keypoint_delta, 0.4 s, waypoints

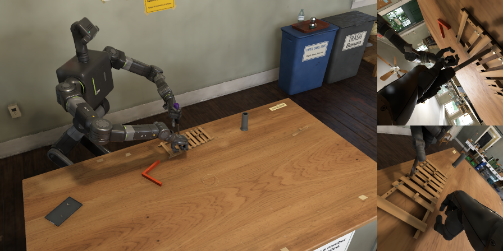R -102 1201 1389, 0 100 0, 85 0 53, 3, tips 18 34 107, 18 60 108, 6 44 74, -10 40 66, -21 39 60. L -70 1071 1522, 86 26 -43, 47 -7 88, 0, tips 64 -96 79, 21 -29 73, 5 -27 62, -11 -25 57, -29 -45 74. Base. Camera 2001, -3 59 80, 100 5 0

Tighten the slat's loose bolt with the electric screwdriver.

R500500500496500497504500502t500500501i500500500m500500499r500500500l500500500 L500501502501501501501501501t500500501i501500496m500499499r500499497l500500500 B500500500
